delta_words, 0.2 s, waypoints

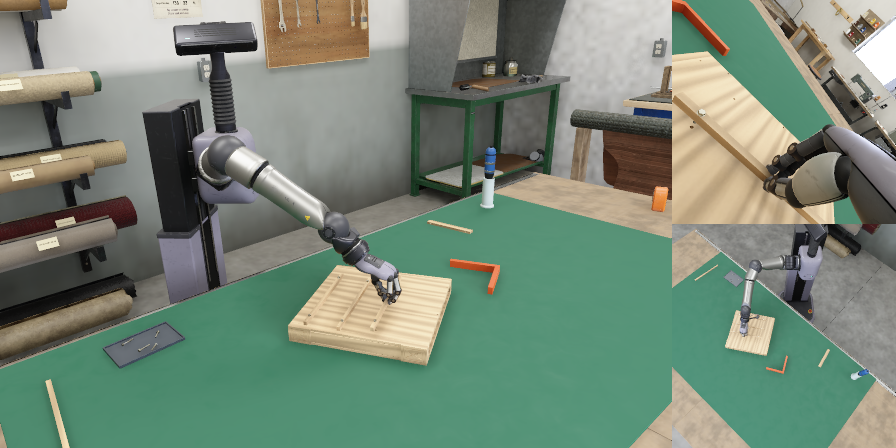R 90 589 1035, 12 99 3, 90 -10 -42, 0, tips 13 32 105, 20 43 105, 5 45 105, -9 35 51. Base. Camera 654, -2 37 93, 100 4 0

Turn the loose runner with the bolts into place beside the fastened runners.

R right 0t501504499i499499499m499498499r500500501 B500500500
